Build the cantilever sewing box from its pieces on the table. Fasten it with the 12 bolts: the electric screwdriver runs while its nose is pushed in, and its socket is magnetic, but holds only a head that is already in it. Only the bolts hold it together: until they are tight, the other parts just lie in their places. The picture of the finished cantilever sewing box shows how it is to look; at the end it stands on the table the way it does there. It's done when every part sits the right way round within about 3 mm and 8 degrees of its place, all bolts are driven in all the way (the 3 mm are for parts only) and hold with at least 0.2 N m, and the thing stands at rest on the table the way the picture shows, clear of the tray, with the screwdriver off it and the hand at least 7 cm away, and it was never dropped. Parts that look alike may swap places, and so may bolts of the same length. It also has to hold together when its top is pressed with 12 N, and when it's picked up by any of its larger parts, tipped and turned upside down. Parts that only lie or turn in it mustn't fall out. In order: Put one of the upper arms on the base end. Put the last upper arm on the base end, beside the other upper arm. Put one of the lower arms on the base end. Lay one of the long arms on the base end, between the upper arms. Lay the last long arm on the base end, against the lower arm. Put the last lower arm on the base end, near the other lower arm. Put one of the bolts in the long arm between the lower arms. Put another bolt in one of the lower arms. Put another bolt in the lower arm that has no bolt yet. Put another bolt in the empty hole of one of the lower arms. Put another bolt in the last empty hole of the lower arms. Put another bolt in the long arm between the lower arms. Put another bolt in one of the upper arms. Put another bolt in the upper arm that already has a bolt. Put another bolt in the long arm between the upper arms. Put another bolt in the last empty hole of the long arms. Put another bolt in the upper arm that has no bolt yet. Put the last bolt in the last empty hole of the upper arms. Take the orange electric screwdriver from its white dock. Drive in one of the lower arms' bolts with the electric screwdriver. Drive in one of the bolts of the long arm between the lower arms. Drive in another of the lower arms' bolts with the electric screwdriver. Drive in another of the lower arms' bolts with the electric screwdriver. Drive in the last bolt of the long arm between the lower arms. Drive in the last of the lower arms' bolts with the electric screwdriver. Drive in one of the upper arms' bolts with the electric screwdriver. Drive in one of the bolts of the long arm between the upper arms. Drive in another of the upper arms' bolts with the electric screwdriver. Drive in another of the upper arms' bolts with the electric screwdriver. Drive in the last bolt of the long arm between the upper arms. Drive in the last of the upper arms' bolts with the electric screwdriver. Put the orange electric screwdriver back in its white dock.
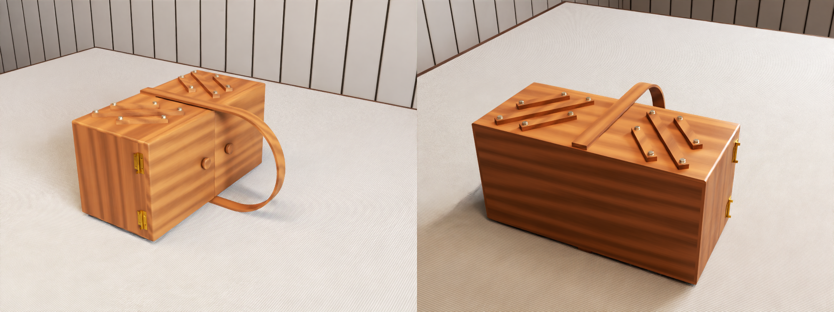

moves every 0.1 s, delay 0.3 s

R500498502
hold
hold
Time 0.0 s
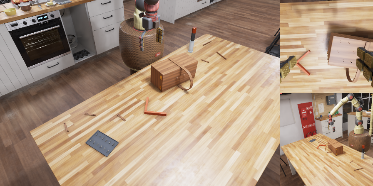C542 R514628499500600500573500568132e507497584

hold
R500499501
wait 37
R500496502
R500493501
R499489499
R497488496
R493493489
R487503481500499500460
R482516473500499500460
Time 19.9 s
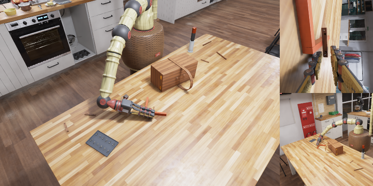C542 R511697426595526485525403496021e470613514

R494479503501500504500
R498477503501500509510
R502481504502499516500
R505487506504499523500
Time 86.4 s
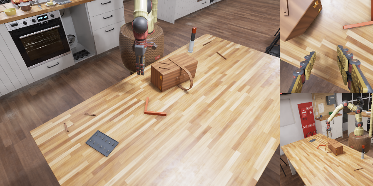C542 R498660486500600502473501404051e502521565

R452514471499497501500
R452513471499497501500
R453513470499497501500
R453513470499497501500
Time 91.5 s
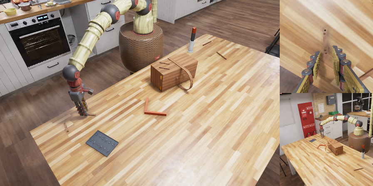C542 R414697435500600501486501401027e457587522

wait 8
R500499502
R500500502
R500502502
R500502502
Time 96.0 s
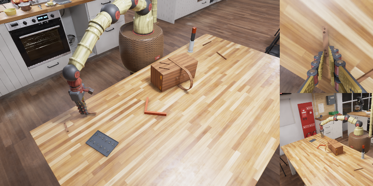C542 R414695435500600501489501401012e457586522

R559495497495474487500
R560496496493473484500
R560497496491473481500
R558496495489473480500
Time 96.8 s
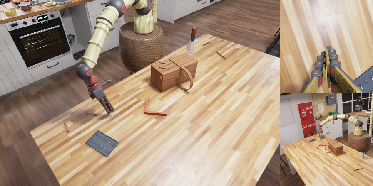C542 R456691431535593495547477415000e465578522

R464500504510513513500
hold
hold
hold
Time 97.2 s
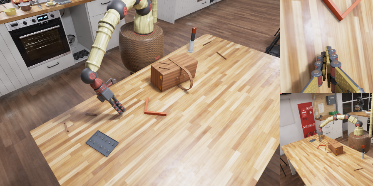C542 R463692431544589493553468422000e467581521

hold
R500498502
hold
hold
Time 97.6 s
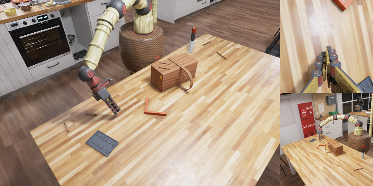C542 R462691431543590494553470421000e466579521

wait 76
R499496502500501501500
R496495502500502502500
R490493502502505504500
R483494503505508507540
R472494503507514511540
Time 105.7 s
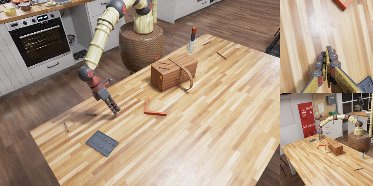C542 R461691431542591494552470420000e466579521

R463495504508519515540
R455495505508523517540
R452496506508525517540
R452498507507526515536
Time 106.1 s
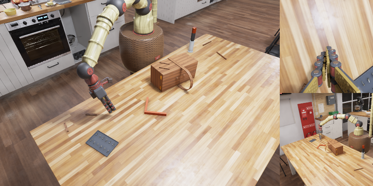C542 R450689432527596496540484409006e466575522

R454499508505526514500
R462501507503522511500
R471500504502517508500
R482502503501510504500
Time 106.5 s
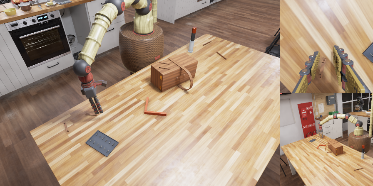C542 R434689434508600499512498401037e465575522

R490502503500505502500
hold
hold
hold
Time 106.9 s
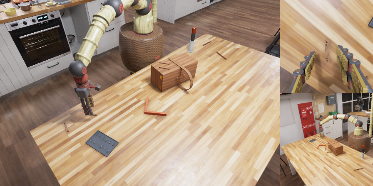C542 R424690435499600501491501400051e462577522

hold
hold
hold
hold
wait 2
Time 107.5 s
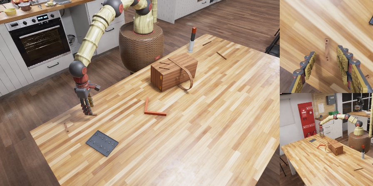C542 R423690435499600501490501400051e462577522

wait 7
R499499501500501500476
R496501501
R491503501500500500500
R485506502
R482508503500499500500
R484509502
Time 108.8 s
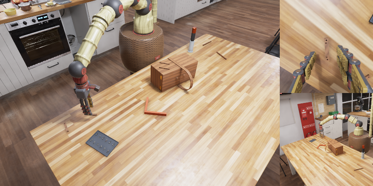C542 R422691435499600501489501401050e462578522

R489509502
R494507501499499501500
R497503501
hold
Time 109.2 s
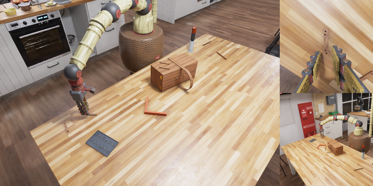C542 R415696435499600501490501400027e457586521

hold
hold
hold
hold
hold
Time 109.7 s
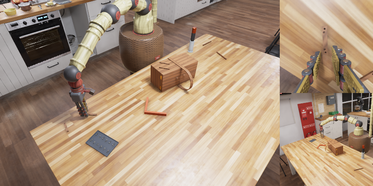C542 R414697435498600501491500400027e457586521

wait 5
R501499502
R501501502500499500500
R502502502
R501502502500499500500
hold
R500500502
R500500502
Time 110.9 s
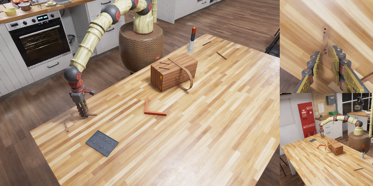C542 R415698435498600501492501400027e457587521

hold
R500500502
R500500501
R500498502500500500474
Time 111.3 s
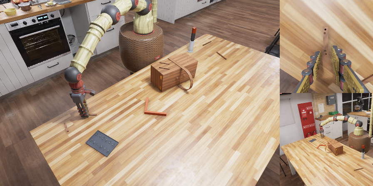C542 R415699435498600501493501400027e457587521

hold
hold
hold
hold
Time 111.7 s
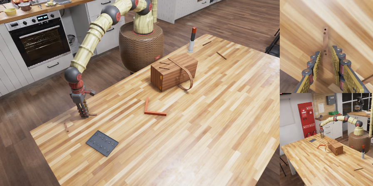C542 R415699435499600501493501400027e457588521

hold
hold
hold
hold
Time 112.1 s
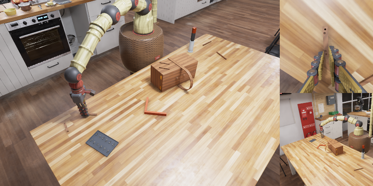C542 R414699435498600501493501400011e457587521

hold
hold
hold
hold
hold
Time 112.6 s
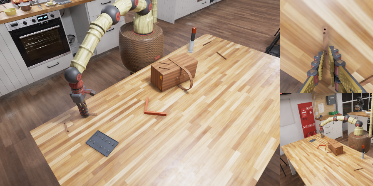C542 R415699435498600501493501400011e457588521

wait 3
R501495502
R501492502
R504487501500499500500
R508485501500497499500
R519483500499492497500
R531484500499486495500
R544490498498481492500
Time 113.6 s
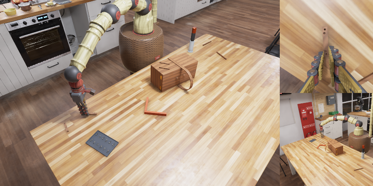C542 R415697435498600501493501400011e457586522

R551495496497477489500
R555498494495475486500
R557496493493474483500
R559494495490474481500
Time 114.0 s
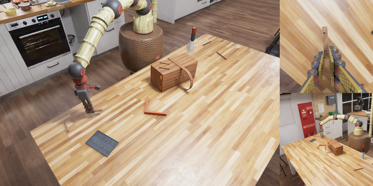C542 R426692434504600499510499401011e462579522

R560493497488475479500
R560494498486476478500
R559495498485477477500
R557495497483479476500
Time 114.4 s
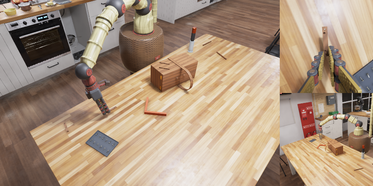C542 R449691431526596496543485411011e465577521

R556495496482481476500
R555495495481482476500
R554495494479484476500
R552495495478486476500
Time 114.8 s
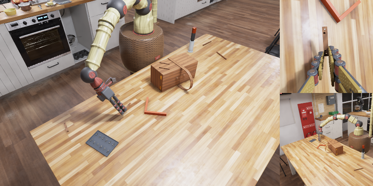C542 R473690430555583491559453434011e467580521

R551496497478489475500
R545498498479491477500
R537501498481494480500
R525504499485496485500
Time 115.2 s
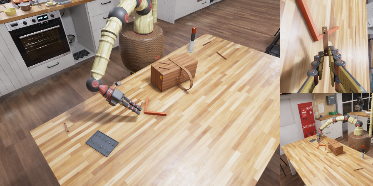C542 R497689427583554487548418469011e469595518

R516509500491498490500
R508509501495499494500
R503507503
R500503503
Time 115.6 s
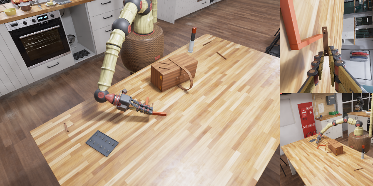C542 R510690425594531485530405491011e471606517

hold
hold
hold
hold
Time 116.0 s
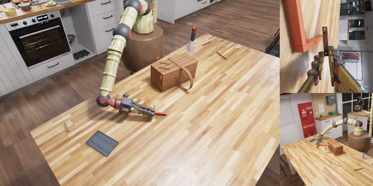C542 R512694425596525485525403495011e472613516

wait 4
R500500502
R500502502
R500503502
R500503502
R500503502
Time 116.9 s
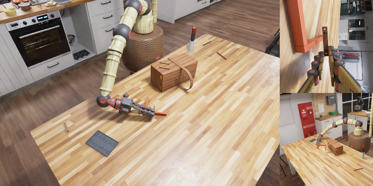C542 R511694425595526485525403495011e472613516

R500502502
R500500501
R500499502
R500499502
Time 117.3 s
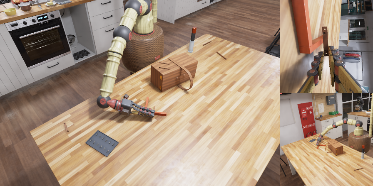C542 R511697426596526485525403495011e471615516

R500500502
hold
R500499502
R500499502
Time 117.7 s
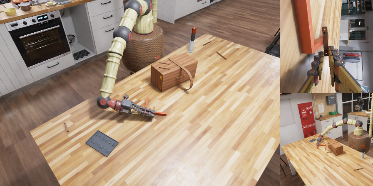C542 R511697426595526485525403495011e471616516

R500500502
R500498502
hold
hold
hold
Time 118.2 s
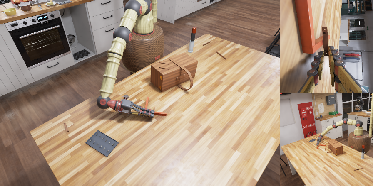C542 R511698426596525485525403495011e471617516

hold
hold
R500498502499500500515
R500498502499500501510
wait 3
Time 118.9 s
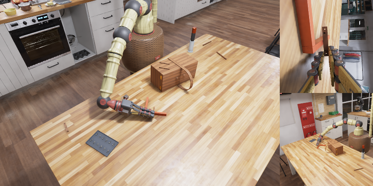C542 R511698426596525485525403495011e471617516

hold
hold
R499496502
R497495502
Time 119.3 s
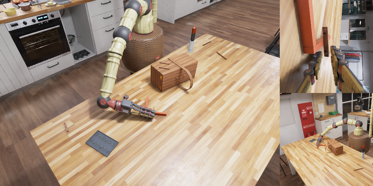C542 R511698426595526485526403495021e471616517

R494491502
R492487502
R492482503501500502500
R496480504501500506509
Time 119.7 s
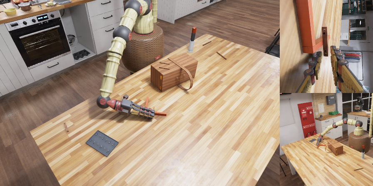C542 R511697426595526485526403496021e471616517

R500480504502500513500
R504485505503499520500
R506490507504499526500
R507494507505499530500
